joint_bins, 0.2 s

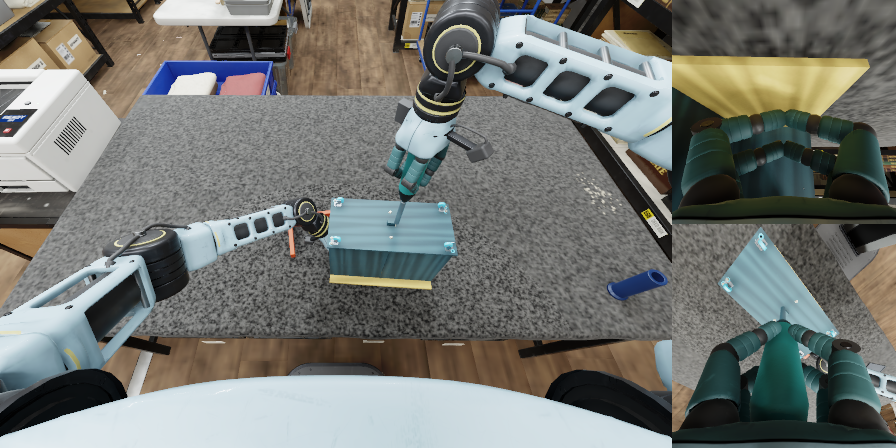R joints 93 42 -83 108 -85 98 112, 438 -129 1104, 1 1 -100, -70 71 0, 6, tips 22 -10 128, 19 12 129, -19 5 127, -19 -8 128. L joints 50 15 -86 59 -77 41 18, 463 -59 781, -4 -67 -74, 100 -6 0, 0, tips 19 7 108, 19 -5 107, -19 -6 108, -19 6 108. Torso joints 774. Base. Head 0 58. Camera 121 0 1460, 53 0 -85, 0 -100 0

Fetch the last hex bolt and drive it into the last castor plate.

128 127 128 127 128 128 128 0 128 128 128 128 128 128 128 128 128 128 128 128 128 128 128 128 128 128 128 0 128 128 128 128 128 128 128 128 128 128 128 128 128 128 128 128 128 128
